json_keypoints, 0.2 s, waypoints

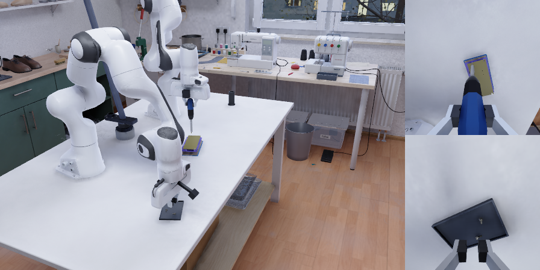R 566 -486 809, -2 4 -100, -10 -99 -4, 14. L 359 78 967, 0 -1 -100, 100 0 0, 28. Camera 1158 -1452 1587, -40 82 -42, 90 42 -2
{"right": {"points": [568.1, -491.9, 928.7, 567.5, -469.5, 809.6, 563.9, -503.5, 808.1]}, "left": {"points": [358.7, 79.4, 1087.3, 382.6, 78.0, 967.3, 334.5, 77.9, 967.4]}}

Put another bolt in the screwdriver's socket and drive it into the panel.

{"right": {"points": [569.9, -481.3, 935.3, 570.9, -449.7, 818.3, 559.6, -481.8, 814.5]}, "left": {"points": [364.7, 67.1, 1111.4, 374.5, 65.8, 991.4, 354.5, 65.7, 991.4]}}
